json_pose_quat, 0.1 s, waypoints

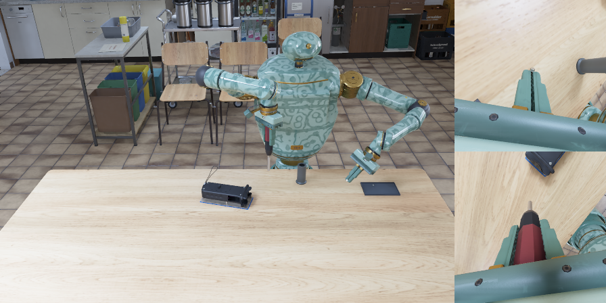R 490 -156 294, -1 2 -100, -82 -58 0, 30. L 446 186 80, 10 -60 -79, -72 -60 36, 2. Base. Camera 1987 -254 1078, -87 -4 -48, -2 100 -4
{"right": {"position": [0.490, -0.156, 0.294], "rotation": [0.004, -0.889, 0.459, 0.010], "gripper": 0.030}, "left": {"position": [0.446, 0.186, 0.080], "rotation": [0.275, 0.878, -0.355, 0.168], "gripper": 0.002}, "base": [0.000, 0.000, 0.000]}

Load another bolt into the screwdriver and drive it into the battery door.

{"right": {"position": [0.497, -0.106, 0.288], "rotation": [0.007, -0.923, 0.383, 0.012], "gripper": 0.000}, "left": {"position": [0.463, 0.132, 0.082], "rotation": [0.339, 0.805, -0.412, 0.259], "gripper": 0.000}, "base": [0.000, 0.001, 0.000]}
